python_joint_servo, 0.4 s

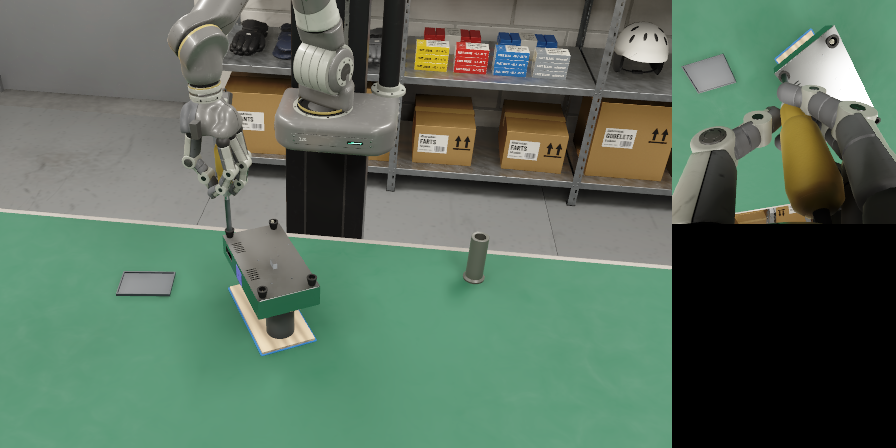R joints 28 13 9 106 -16 72 -120, 526 -144 277, 4 8 -100, 18 98 9, 19, tips 0 -12 175, 30 2 174, 0 30 180, -30 1 173. Torso joints 713. Base. Camera 1739 199 1031, -82 -8 -56, -11 99 3
arm.servo_j([0.493, 0.222, 0.161, 1.855, -0.280, 1.249, -2.102])
arm.gripper.move(0.019)
arm.move_thumb(0.000, -0.012, 0.175)
arm.move_index(0.030, 0.002, 0.174)
arm.move_middle(0.000, 0.030, 0.180)
arm.move_ring(-0.030, 0.001, 0.173)
torso.move(0.713)
base.move(0.000, 0.000, 0.000)

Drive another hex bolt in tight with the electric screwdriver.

arm.servo_j([0.493, 0.226, 0.161, 1.864, -0.276, 1.236, -2.099])
arm.gripper.move(0.004)
arm.move_thumb(0.000, 0.005, 0.167)
arm.move_index(0.030, 0.007, 0.176)
arm.move_middle(0.000, -0.005, 0.166)
